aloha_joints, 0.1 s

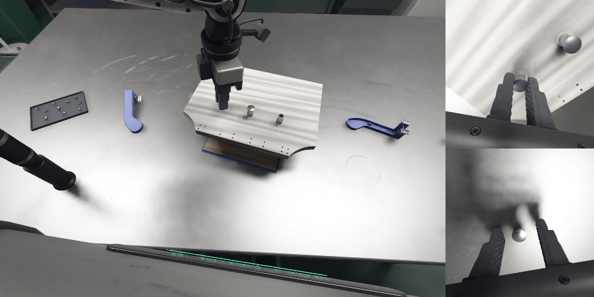R joints 93 91 -115 77 95 -68 -129, 313 -607 772, -1 0 -100, 91 41 -1, 40. L joints 102 22 -108 95 -80 76 5, 440 59 871, 0 0 -100, -91 -41 0, 16. Torso joints 343. Base. Head 8 58. Camera 108 10 1201, 52 7 -85, 14 -99 0
[1.781, 0.381, -1.893, 1.666, -1.393, 1.320, 0.086, 0.14, 1.615, 1.591, -2.012, 1.350, 1.662, -1.184, -2.251, 0.36, 0.343, 0.000, 0.000, 0.000, 0.141, 1.012]

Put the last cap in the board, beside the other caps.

[1.781, 0.380, -1.893, 1.665, -1.392, 1.321, 0.086, 0.09, 1.611, 1.589, -2.016, 1.348, 1.666, -1.176, -2.253, 0.33, 0.342, 0.000, 0.000, 0.000, 0.141, 1.012]
